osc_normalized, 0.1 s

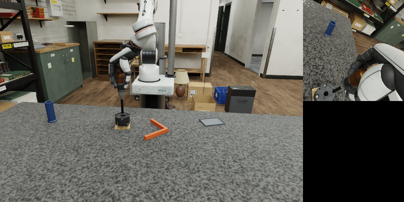R 569 -72 212, 0 1 -100, -50 -87 -1, 28, tips 22 44 175, 33 94 178, 8 94 177, -14 61 79, -31 59 72. Base. Camera 1462 178 487, -93 -10 -36, -11 99 1

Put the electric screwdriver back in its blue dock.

[0.000, 0.000, 0.006, 0.000, 0.000, 0.000, 0.81, 0.000, 0.000, 0.000, 0.000, 0.000, 0.000, 0.000, 0.000, 0.000, 0.000, 0.000, 0.000, 0.000, 0.000, 0.000, 0.000, 0.000, 0.000]
